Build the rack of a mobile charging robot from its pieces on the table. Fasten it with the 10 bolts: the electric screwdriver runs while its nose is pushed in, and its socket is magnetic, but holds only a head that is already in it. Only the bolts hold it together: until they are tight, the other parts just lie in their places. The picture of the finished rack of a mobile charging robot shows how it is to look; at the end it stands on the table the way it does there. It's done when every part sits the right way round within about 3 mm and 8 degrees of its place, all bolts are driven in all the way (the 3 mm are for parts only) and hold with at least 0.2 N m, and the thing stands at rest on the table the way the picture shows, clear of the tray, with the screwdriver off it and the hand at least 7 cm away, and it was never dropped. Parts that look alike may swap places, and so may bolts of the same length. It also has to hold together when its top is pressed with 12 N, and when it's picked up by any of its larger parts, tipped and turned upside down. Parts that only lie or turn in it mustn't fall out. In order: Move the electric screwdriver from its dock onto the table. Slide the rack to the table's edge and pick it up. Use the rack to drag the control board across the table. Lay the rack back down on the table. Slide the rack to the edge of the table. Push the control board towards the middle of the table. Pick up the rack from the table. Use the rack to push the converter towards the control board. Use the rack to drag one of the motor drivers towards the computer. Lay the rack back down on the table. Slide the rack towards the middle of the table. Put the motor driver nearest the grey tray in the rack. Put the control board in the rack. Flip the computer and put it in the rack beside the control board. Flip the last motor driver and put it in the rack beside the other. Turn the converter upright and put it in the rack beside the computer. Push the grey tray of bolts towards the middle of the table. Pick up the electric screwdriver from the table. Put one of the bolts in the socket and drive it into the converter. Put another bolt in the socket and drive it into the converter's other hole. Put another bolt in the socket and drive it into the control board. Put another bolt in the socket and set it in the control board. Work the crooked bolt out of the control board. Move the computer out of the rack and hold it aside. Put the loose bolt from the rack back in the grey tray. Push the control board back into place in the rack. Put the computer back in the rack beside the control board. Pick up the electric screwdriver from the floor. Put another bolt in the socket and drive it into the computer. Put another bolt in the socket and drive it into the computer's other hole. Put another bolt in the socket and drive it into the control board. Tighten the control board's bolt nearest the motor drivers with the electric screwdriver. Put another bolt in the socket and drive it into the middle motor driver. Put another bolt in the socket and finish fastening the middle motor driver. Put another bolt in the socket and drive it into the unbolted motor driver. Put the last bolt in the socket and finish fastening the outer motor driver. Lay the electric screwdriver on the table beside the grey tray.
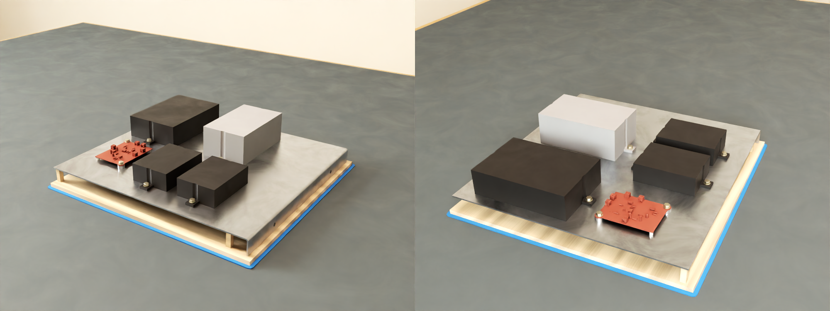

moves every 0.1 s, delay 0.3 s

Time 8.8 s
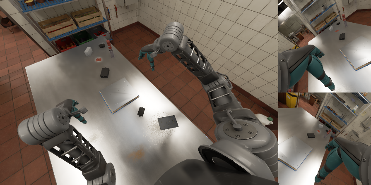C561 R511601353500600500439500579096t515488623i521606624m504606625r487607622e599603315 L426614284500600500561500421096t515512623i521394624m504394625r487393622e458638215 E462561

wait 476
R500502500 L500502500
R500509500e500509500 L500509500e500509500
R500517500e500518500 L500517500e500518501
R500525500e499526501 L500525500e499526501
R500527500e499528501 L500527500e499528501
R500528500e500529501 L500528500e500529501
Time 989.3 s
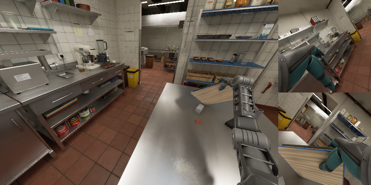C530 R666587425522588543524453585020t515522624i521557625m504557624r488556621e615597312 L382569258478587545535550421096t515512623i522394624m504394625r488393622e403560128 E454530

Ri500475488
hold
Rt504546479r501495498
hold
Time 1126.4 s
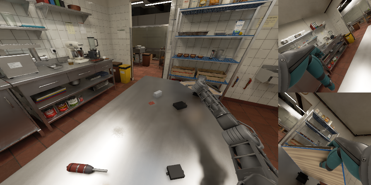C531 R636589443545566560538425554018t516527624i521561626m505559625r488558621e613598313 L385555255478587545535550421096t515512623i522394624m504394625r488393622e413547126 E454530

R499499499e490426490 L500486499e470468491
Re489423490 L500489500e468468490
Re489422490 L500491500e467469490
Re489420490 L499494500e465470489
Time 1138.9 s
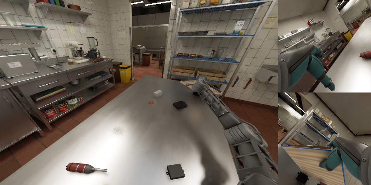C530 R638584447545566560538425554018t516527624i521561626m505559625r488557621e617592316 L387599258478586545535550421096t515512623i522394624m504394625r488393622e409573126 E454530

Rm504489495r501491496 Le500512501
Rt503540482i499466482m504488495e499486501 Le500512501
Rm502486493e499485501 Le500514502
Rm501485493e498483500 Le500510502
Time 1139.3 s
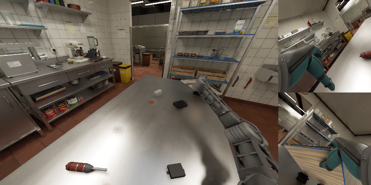C530 R637584443545566560538425554018t516527624i520561626m501558624r488556620e615594313 L386600255478587545535550421096t515512623i522394624m504394625r488393622e407578123 E454530

Rm501484492e498486501 Le501511502
Rm501485493e498486501 Le501511502
Rm502486493e498486501
Re498486501
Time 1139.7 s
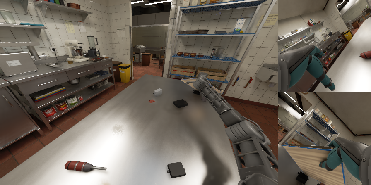C530 R636581443546567559539425554018t516527624i521561626m503559625r488557620e614590313 L383597257479587545535550421096t515512623i522394624m504394625r488393622e402579126 E454530

Re498486501
Re498486501
Rm502485493e498486501
Re498486501
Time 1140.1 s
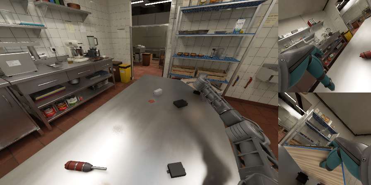C530 R636581443546567559539425554018t516527624i520561626m503559625r488557620e614590313 L383597257479587545535550421096t515512623i522394624m504394625r488393622e402582126 E454530

Re498486501
hold
L499499500
L499497500
R499501499 L500494500e500494500
Rt502540483 L500491500
L500489500e500488500
Rt502540482 L499487500e500486500
Rr501491496e499482500 L499483500e500482500
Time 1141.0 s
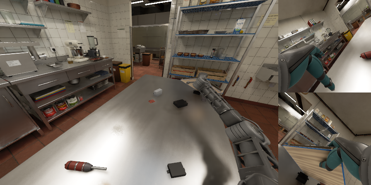C530 R636581443546566559539425554018t516527624i520561626m503559625r488557620e614590313 L383596257479587545535550421096t515512623i522394624m504394625r488393622e402581126 E454530

Re499482500 L499484500e500482500
R499501499e499480500 L500481500e500481500
Re498476499 L500478500e500479500
Re497471498 L499477500e500477500
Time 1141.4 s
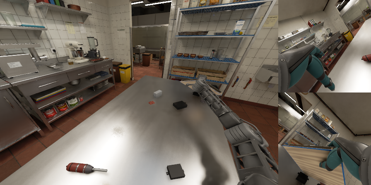C530 R638584447545566560538425554018t515527624i520561626m503559625r488557620e617591316 L387593258478587545535550421096t515512623i522394624m504394625r488393622e408578127 E454530

Re497466497 L499476500e500477500
Re496461496 L499476500e499476500
Re495455495 L500476500e498476500
Re495450494 L500476500e497476499
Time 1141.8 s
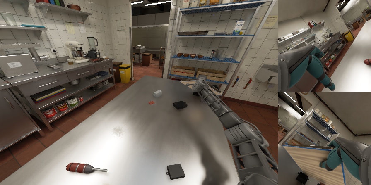C530 R638584447545566560538425554018t515527624i520561626m503559625r488557620e617591316 L387585258478587545535550421096t515512623i522394624m504394625r488393622e409569127 E454530

R499500499e494444494 L500477500e496477499
Re493439493 L500478500e494477499
Re492434493 L500480500e492477498
Re491430492 L499481500e490478498
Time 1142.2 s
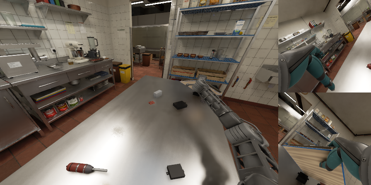C530 R638584447545566560538425554018t515527624i520561626m503559625r488557620e617591316 L387575258478587545535550421096t515512623i522394624m504394625r488393622e410560128 E454530

Re490426492 L500483500e488479498
Re489423492 L500486499e486481497
Re489420492 L500489499e485482497
R499499499m502484492e488418491 L499491499e483484496
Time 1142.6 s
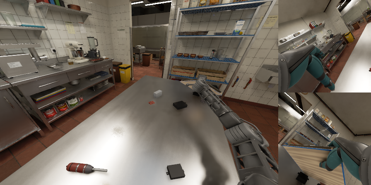C530 R638584447545566560538425554018t515527624i520561626m503559625r488557620e617591316 L387567259478587545535550421096t515512623i522394624m504394625r488393622e412553128 E454530

Re488417491 L500494500e482486497
Rr501492496e488417491 L500496500e481488496
Re488417491 Le480490496
Re488417491 L499500499e480491496
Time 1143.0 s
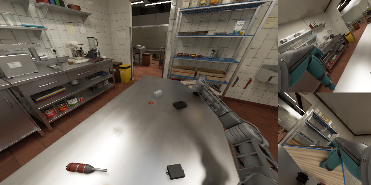C530 R638584447545566560538425554018t516527624i520561626m503559625r488557620e617591316 L387562258478587545536550421096t515512623i522394624m504394625r488393622e413549128 E454530

Ri498467482e488417491 Le480491496
Re488417491 Le480491496
Rr500492496e488417491 Le480491496
Re488417491 Le480491496
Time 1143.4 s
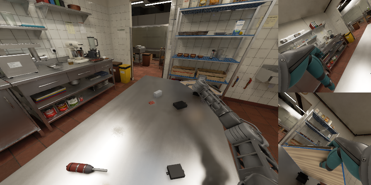C530 R638584447545566560538425554018t515527624i521561626m504559625r489557620e617591316 L387561258478587545535550421096t515512623i522394624m504394625r488393622e413548128 E454530

Re488417491 Le480491496
hold
hold
hold
hold
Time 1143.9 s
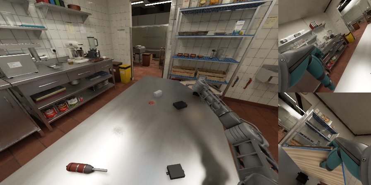C530 R638584447545566560538425554018t515527624i522561626m505559625r488558620e617591316 L387561258478587545536550421096t515512623i522394624m504394625r488393622e413548128 E454530

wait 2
Rm500483491
hold
Rm501484492
Rm503485493r501492497
hold
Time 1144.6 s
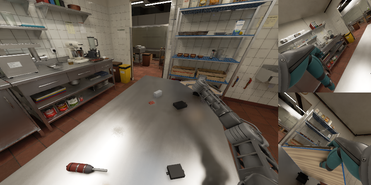C530 R638583447545566560538425554018t515527624i522561626m502559625r488558620e617591316 L387561258478587545535550421096t515512623i522394624m504394625r488393622e413548128 E454530

hold
Rm502484492
hold
hold
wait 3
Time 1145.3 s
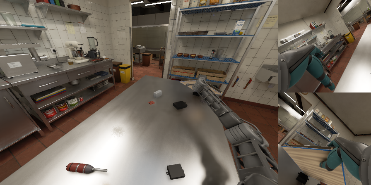C530 R638583447545566560538425554018t515527624i521561626m502559625r488558620e617591316 L387561258478587545535550421096t515512623i522394624m504394625r488393622e413548128 E454530

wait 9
Rm503483492
hold
hold
Rm500482491
hold
hold
Rm503483491
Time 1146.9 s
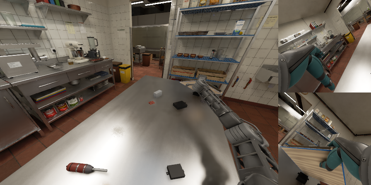C530 R638583447545566560538425554018t515527624i522561626m505560625r488558621e617591316 L387561258478587545535550421096t515512623i522394624m504394625r488393622e413548128 E454530

hold
hold
hold
hold
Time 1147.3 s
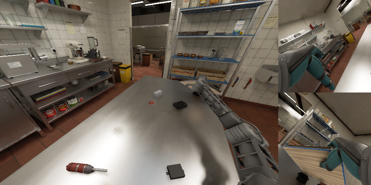C530 R638583447545566560538425554018t515527624i521561626m503559625r488558621e617591316 L387561258478587545535550421096t515512623i522394624m504394625r488393622e413548128 E454530

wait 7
Ri498466482
hold
hold
hold
hold
hold
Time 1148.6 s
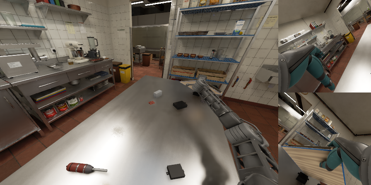C530 R638583447545566560538425554018t515527624i520561626m504559625r488558621e617591316 L387561258478587545535550421096t515512623i522394624m504394625r488393622e413548128 E454530

hold
hold
hold
hold
hold
hold
hold
hold
hold
hold
Rr501493497
hold
hold
Rr500493497
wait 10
Ri499467482
hold
Rm501482490
hold
hold
hold
hold
hold
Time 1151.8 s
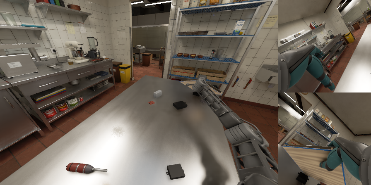C530 R638583447545566560538425554018t515527624i521561626m502559625r488557620e617591316 L387561258478587545535550421096t515512623i522394624m504394625r488393622e413548128 E454530

hold
Ri499466482
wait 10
Rt502540482
Rm503482490
hold
hold
hold
Rr501494498
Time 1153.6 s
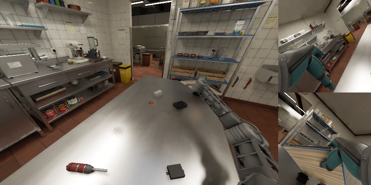C530 R638583447545566560538425554018t515527624i520561626m501559625r488557620e617591316 L387561258478587545535550421096t515512623i522394624m504394625r488393622e413548128 E454530

hold
Rm504482490
hold
hold
Rm505481490r501494498
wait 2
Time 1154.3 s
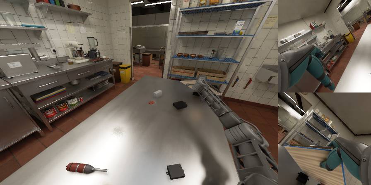C530 R638583447545566560538425554018t515527624i520561626m500558625r488557621e617591316 L387561258478587545535550421096t515512623i522394624m504394625r488393622e413548128 E454530

Rt501540483r501493497
Rt501540482m505481489
hold
hold
Rm503481490r500493497
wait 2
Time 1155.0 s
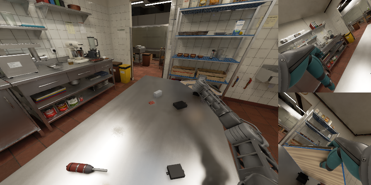C530 R638583447545566560538425554018t515526624i520561626m502559625r488557621e617591316 L387561258478587545535550421096t515512623i522394624m504394625r488393622e413548128 E454530

Rm502482490
hold
hold
Ri499467482m497484492
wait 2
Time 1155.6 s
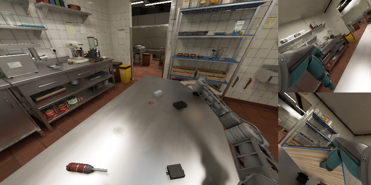C530 R638583447545566560538425554018t515526624i521560626m508559625r487558621e617591316 L387561258478587545535550421096t515512623i522394624m504394625r488393622e413548128 E454530

Rm499483491
R499499499498500502500m500482491
R499498499500500500500
R499497499501500499500t502540482
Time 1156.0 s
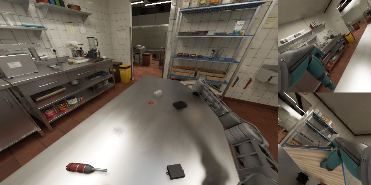C530 R638583447544566560538425554018t514527624i520561626m505559625r487558621e617591316 L387561258478587545535550421096t515512623i522394624m504394625r488393622e414548128 E454530

R500495500502500499500m495484492
R500490501502500499500t503542482m495485492
R500484501502500498500m497485492r501492497
R500480501502500497500m501485491
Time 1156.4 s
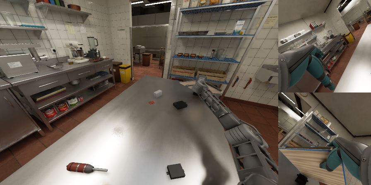C530 R638584447546563562536422552019t514525624i521558626m510558625r487557621e618593316 L387561258478587545535550421096t515512623i522394624m504394625r488393622e414548128 E454530

R500481501503500497500t504545481
R500486501502500498500t504547480i499472484r501494498
hold
Rm501488493
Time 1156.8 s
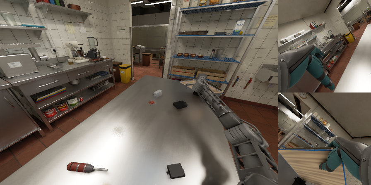C530 R638580447547561563535421550019t514521625i520555625m504555624r488554620e618592316 L387561258478587545535550421096t515512623i522394624m504394625r488393622e414548128 E454530

Rr501493497
Rt505547480
R501495502
Rt505548480
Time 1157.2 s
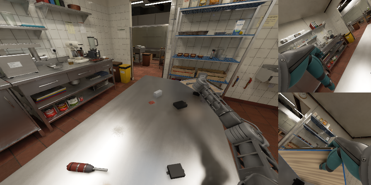C530 R638578447547561563535421551019t514521625i521555625m506555624r488554620e618591317 L387561258478587545535550421096t515512623i522394624m504394625r488393622e414548128 E454530

R500495502
R500492501m498489494 L501496502
R500485501e501487500 L501489502e500489500
R500477501 L501482502e500480500
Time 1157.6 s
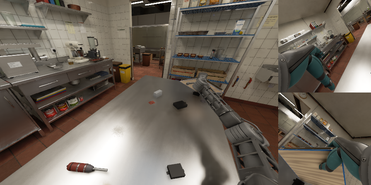C530 R638578448547561563535421551019t514521625i521555625m507554623r488553620e618590317 L387561258478587545535550421096t515512623i522394624m504394625r488393622e414548128 E454530

R500470502 L501476501e500474499
R500468502t505549479 L500473501e500472499
R500464501r501494497e499468501 L500468501e500467500
R501461501e499464500 L500465502e499464500
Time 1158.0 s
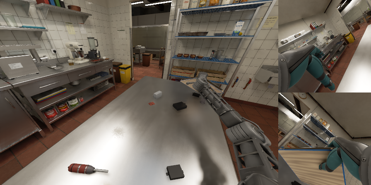C530 R638576447548561563535421550019t514520625i521554624m503553623r488552620e617589316 L386559260478587545535550421096t515512623i522394624m504394625r488393622e411548130 E454530

R501461501e498464500 L501465502e497463499
R501461501t504549479e497466500 L501466501e496464499
R500465501e496469500 L501468501e494466498
R500469501e495473500 L500473501e493469498
